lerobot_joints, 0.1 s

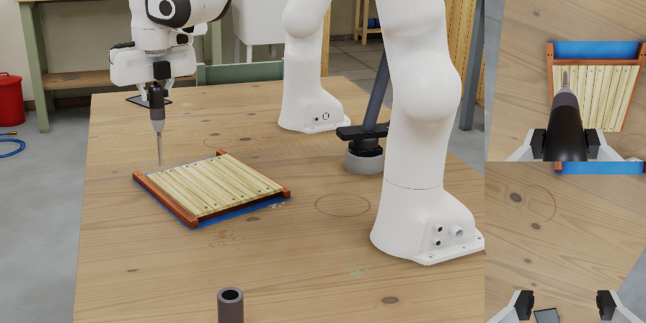R joints -23 -24 24 152 22 55 -125, 440 -331 259, -5 14 -99, 93 36 0, 60. L joints 22 15 19 115 -6 51 -24, 518 -23 232, 1 0 -100, -93 -36 -1, 36. Camera 587 1299 625, -18 -90 -40, -98 21 -2
{"right_j1.pos": -22.9, "right_j2.pos": -23.7, "right_j3.pos": 24.4, "right_j4.pos": 152.0, "right_j5.pos": 21.6, "right_j6.pos": 55.0, "right_j7.pos": -125.2, "right_grip.pos": 75, "left_j1.pos": 21.6, "left_j2.pos": 15.4, "left_j3.pos": 19.2, "left_j4.pos": 114.7, "left_j5.pos": -6.5, "left_j6.pos": 50.8, "left_j7.pos": -24.5, "left_grip.pos": 45}

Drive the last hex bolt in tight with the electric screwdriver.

{"right_j1.pos": -22.9, "right_j2.pos": -23.7, "right_j3.pos": 24.4, "right_j4.pos": 152.0, "right_j5.pos": 21.6, "right_j6.pos": 55.0, "right_j7.pos": -125.2, "right_grip.pos": 75, "left_j1.pos": 21.7, "left_j2.pos": 15.5, "left_j3.pos": 19.1, "left_j4.pos": 114.7, "left_j5.pos": -6.7, "left_j6.pos": 50.8, "left_j7.pos": -24.3, "left_grip.pos": 0}
